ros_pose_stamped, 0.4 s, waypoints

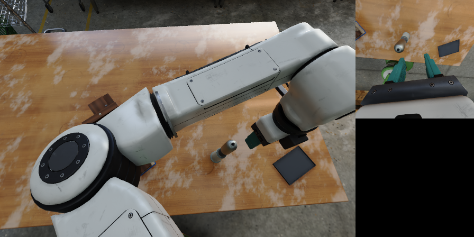R 671 53 296, -2 -4 -100, 66 -75 1, 50. Base. Head 20 68. Camera 496 215 704, 35 13 -93, 34 -94 0
pose: {position: {x: 0.6707, y: 0.0529, z: 0.2959}, orientation: {x: 0.935, y: 0.355, z: -0.018, w: 0.013}}
gripper: {position: 0.0496}
base: {forward: 0.0000, left: 0.0000, turn_left: 0.000}
head: {pan: 0.349, tilt: 1.188}

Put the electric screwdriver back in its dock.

pose: {position: {x: 0.7184, y: -0.0516, z: 0.3054}, orientation: {x: 0.935, y: 0.355, z: -0.007, w: 0.007}}
